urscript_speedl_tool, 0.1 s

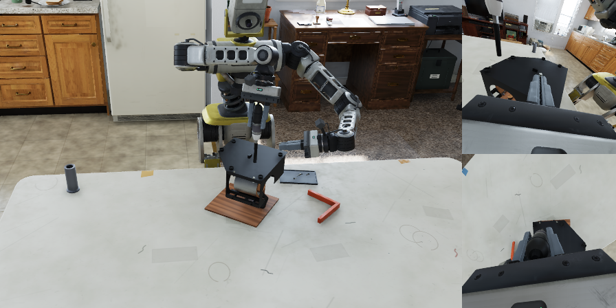R 99 663 1358, -11 94 -31, -94 0 33, 30. L 200 795 1461, -97 20 13, 14 0 99, 2. Base. Camera 1037, 1 49 87, 100 -3 0

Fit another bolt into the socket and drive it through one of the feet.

speedl(in_tool([-0.152, 0.008, -0.139, 0.10, -0.01, -0.39]), a=5) # right
rq_move(255) # right
speedl(in_tool([-0.001, 0.001, 0.020, 0.00, 0.00, 0.00]), a=5) # left
rq_move(254) # left
set_base([0.000, 0.000, 0.00])
